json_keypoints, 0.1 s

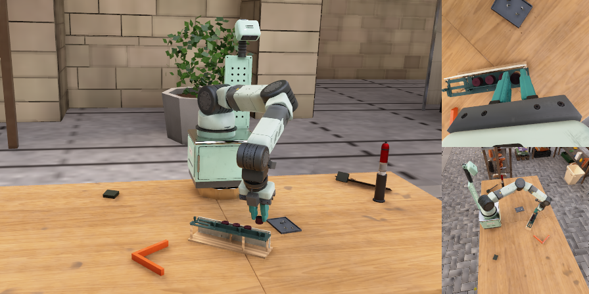R 528 3 121, -32 23 -92, 58 81 0, 22. Camera 1820 -398 693, -94 20 -26, 20 98 3
{"arm": {"points": [567.3, -24.0, 230.9, 516.0, -14.0, 120.8, 540.8, 20.5, 120.6]}}

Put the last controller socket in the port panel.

{"arm": {"points": [567.3, -24.0, 228.9, 517.4, -12.0, 118.8, 539.3, 18.5, 118.6]}}
